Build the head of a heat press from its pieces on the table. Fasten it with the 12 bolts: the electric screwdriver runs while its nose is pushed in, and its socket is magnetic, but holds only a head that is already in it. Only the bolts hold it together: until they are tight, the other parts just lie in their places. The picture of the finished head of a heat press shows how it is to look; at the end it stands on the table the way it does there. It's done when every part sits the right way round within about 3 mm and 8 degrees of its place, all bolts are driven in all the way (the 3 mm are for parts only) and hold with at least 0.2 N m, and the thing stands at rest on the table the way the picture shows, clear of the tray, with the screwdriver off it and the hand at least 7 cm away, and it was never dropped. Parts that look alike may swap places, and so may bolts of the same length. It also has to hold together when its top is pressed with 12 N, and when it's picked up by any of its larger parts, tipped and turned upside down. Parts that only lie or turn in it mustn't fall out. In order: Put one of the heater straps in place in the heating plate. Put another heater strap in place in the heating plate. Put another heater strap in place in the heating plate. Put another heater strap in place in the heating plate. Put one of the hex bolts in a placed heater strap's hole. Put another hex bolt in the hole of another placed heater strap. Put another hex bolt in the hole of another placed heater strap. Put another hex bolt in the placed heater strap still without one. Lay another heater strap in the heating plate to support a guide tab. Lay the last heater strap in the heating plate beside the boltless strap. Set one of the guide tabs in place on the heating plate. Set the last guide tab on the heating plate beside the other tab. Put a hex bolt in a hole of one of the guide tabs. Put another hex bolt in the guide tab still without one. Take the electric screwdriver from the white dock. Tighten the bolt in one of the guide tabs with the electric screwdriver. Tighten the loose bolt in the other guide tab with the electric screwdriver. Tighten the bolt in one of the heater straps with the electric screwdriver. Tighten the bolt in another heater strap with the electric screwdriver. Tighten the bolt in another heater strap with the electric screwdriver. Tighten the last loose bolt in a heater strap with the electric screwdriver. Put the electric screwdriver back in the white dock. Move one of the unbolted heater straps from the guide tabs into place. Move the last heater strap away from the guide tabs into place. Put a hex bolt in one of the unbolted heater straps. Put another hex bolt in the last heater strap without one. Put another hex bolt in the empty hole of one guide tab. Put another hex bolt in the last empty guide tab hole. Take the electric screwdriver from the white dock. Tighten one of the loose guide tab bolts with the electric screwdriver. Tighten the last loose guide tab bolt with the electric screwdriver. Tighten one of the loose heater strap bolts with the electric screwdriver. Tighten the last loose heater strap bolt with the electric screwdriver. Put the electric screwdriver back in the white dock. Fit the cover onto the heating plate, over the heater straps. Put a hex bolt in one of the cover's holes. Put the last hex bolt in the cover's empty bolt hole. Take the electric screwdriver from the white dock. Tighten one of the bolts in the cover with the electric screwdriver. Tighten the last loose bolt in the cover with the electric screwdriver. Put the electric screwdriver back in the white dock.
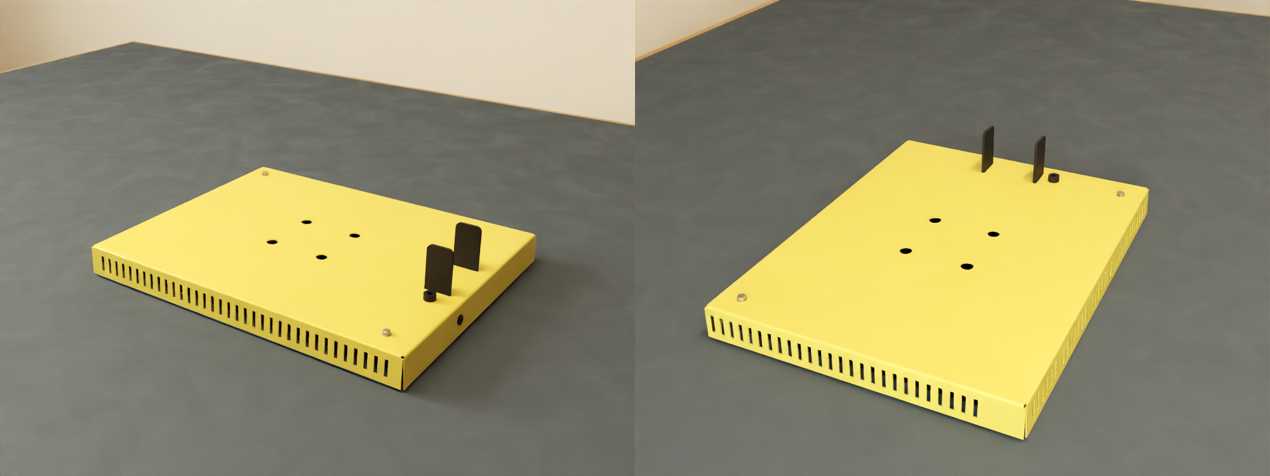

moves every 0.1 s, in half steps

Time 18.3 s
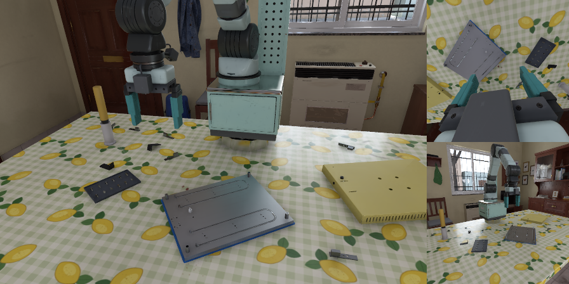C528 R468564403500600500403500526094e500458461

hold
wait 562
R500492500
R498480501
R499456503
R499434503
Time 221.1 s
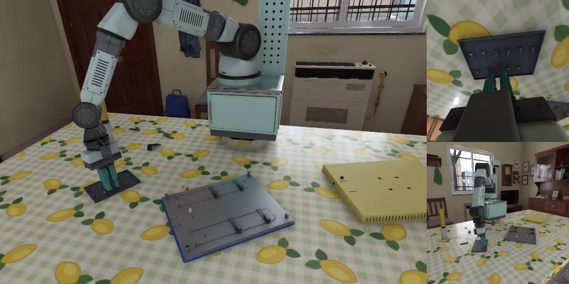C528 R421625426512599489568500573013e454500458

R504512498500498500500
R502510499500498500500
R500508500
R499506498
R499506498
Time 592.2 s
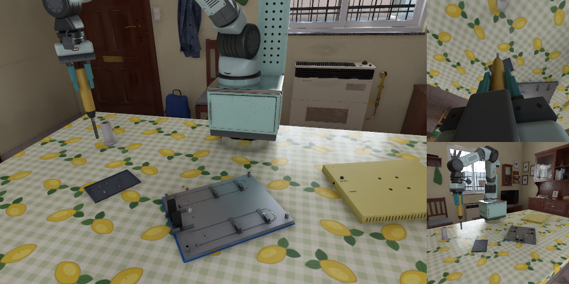C528 R402558462500600500587500549031e478469462

R551504403500456500500
R554506404500454500500
R558510409499456498500
R563510409499456498500
R571510409500456500500
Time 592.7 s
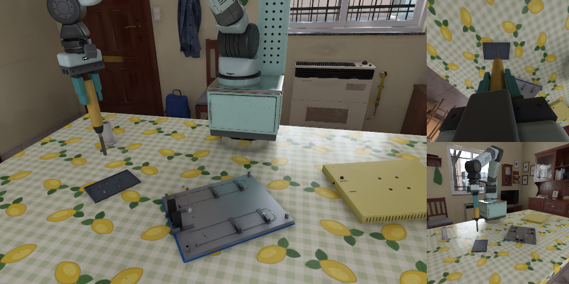C528 R418560435501600500558500582031e488467456

R574506415500456500500
R575506418500456500500
R575508418498456501500
R577510422499456498500
R583508426499454498500
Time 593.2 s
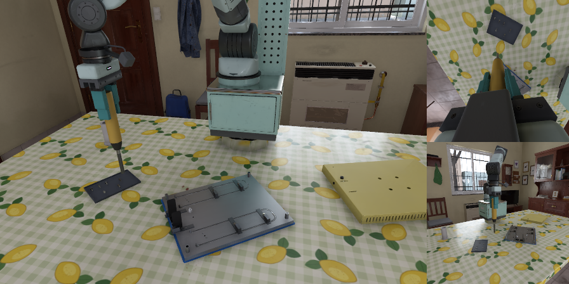C528 R436563416500600500526500597031e498465452

R586508433500454500500
R590506436500456500500
R594506441500456500500
R596504445500456500500
R594506450499456498500
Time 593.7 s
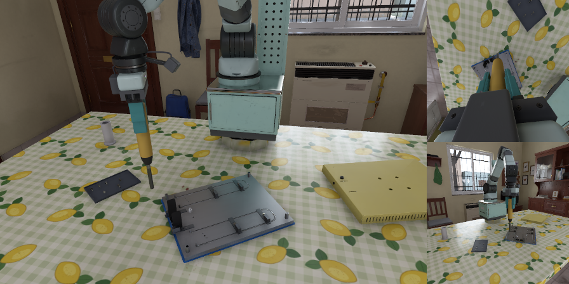C528 R461565399500600500482500598031e508464450

R584508458499462498500
R565510469500472500500
R546510480500480500500
R524512489500488500500
R509512496
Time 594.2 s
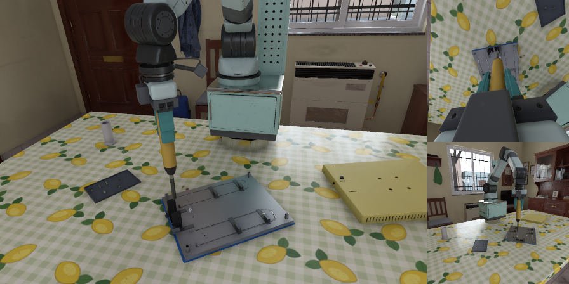C528 R474568393500600500462500593031e513464449

R504510498
R500506500
hold
hold
hold
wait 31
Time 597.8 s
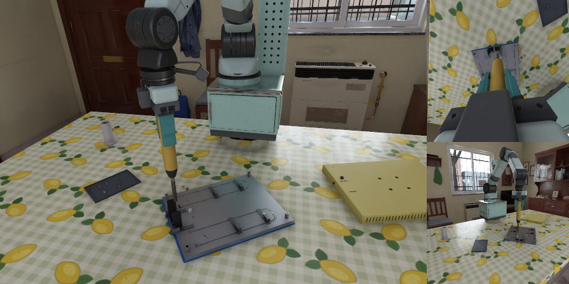C528 R474570393501600500463500593031e513465448

R499502498
R497512499
R498524501
R499536503
R501540502
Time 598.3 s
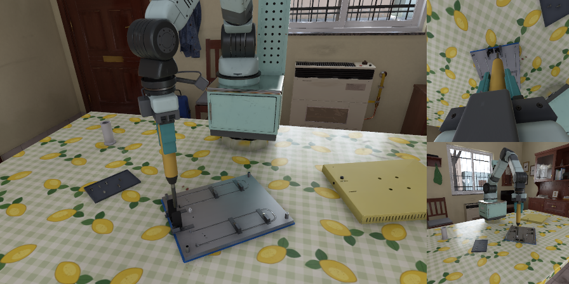C528 R474576393500600500463500593031e512467446

R498536501
R498528501
R498516501
R500510500
R499506498
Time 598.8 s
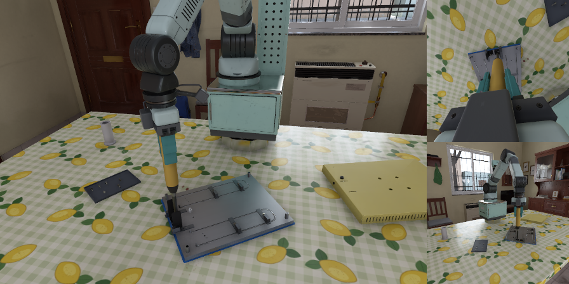C528 R474581393501600500463500593031e511470443

R499506498
R500506500
R501508502
R502508499
R502508499
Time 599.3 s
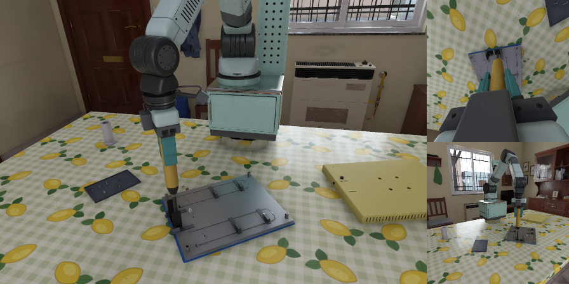C528 R474582393501600500463500593031e511470443

hold
hold
hold
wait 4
R500506500
R500508500
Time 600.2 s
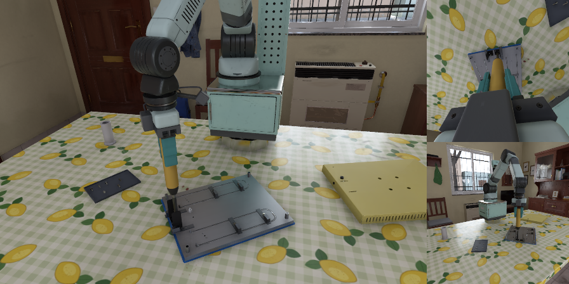C528 R474582393501600500463500593031e511471442

R500510500
hold
hold
R500508500
hold
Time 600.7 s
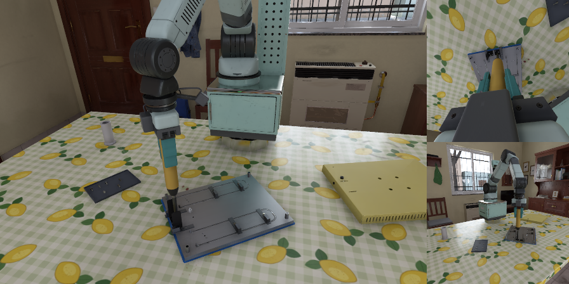C528 R474583393501600500463500593031e510471442

R500508500
R500508500
hold
R500510500
hold
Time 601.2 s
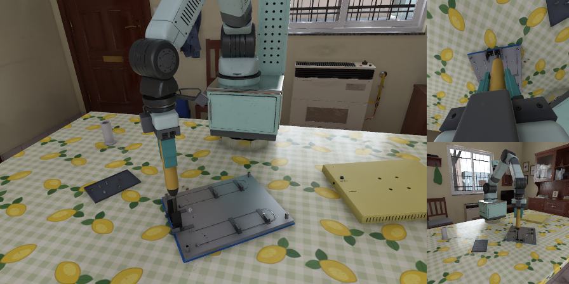C528 R473583393501600500463500593031e510471442

hold
hold
R503510501
hold
hold
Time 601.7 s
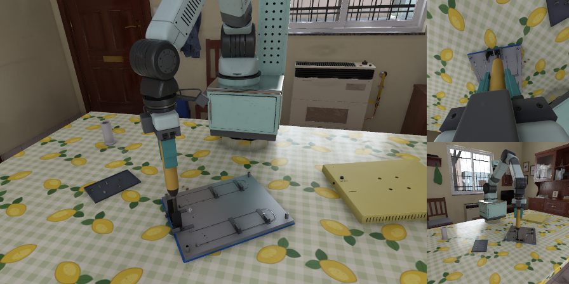C528 R474583393501600500463500593031e510471442

R501510502
hold
R500510500
hold
hold
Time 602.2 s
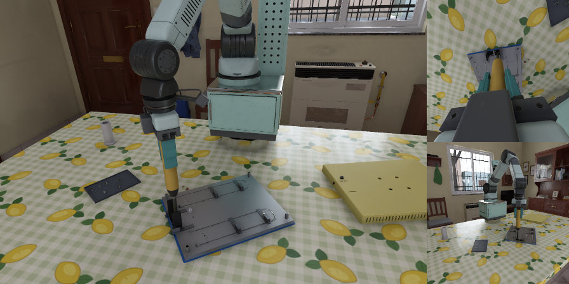C528 R474584393501600500463500593031e510472442

hold
hold
hold
hold
hold
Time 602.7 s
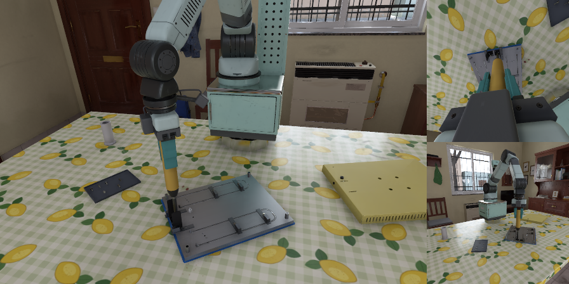C528 R474584393501600500463500593031e510472442

hold
hold
hold
hold
hold
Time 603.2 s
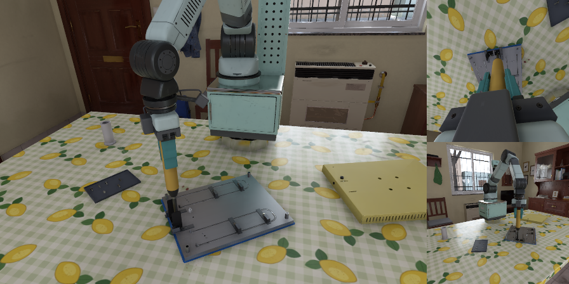C528 R474584393501600500463500593031e510472442

hold
R500504500
R500500500
R500490500
R500478500
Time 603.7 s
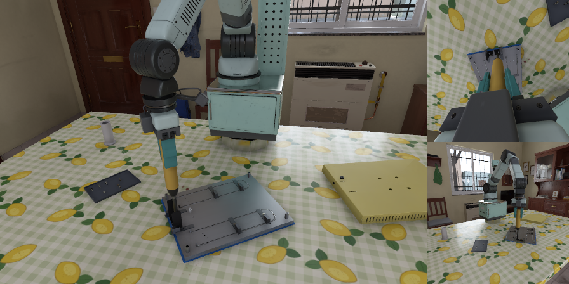C528 R474583393501600500463500593031e510471442

R501454497e517482514
R503428492
R508418483
R511418475
R512446473
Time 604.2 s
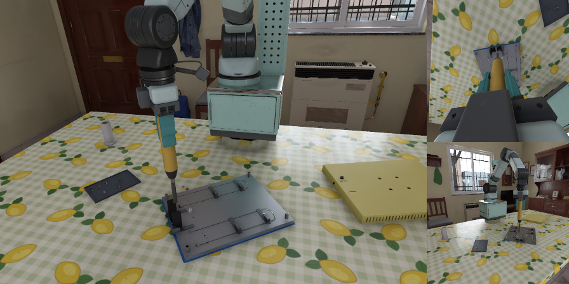C528 R475567390500600500463500593031e515466447

R510478474
R507510482
R505526487
R502526495
R500516500
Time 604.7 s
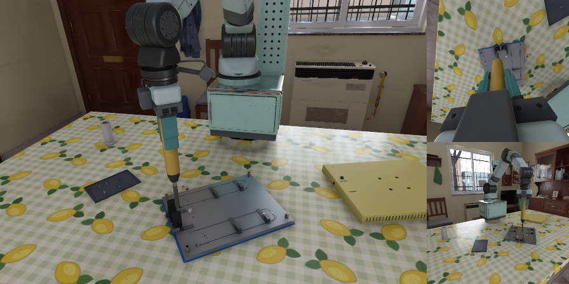C528 R477568385500600500463500593031e515468444

R501508502
R500504500
hold
hold
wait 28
R500500500
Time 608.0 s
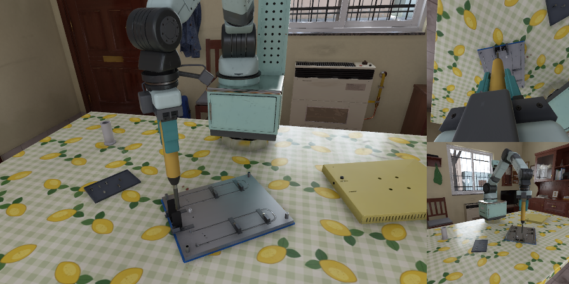C528 R477570385501600500463500593031e515469444

R501510502
R499522503
R499536503
R500540500
R502538499
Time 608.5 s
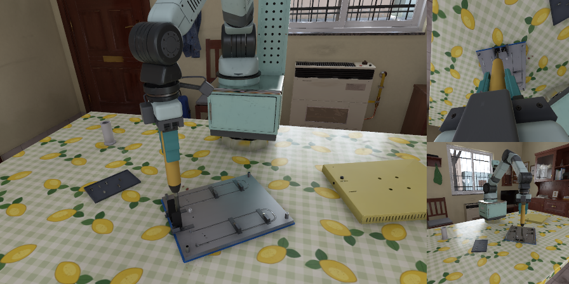C528 R476575386501600500463500593031e514471441

R499528498
R500520500
R500512500
R500506500
R498504501
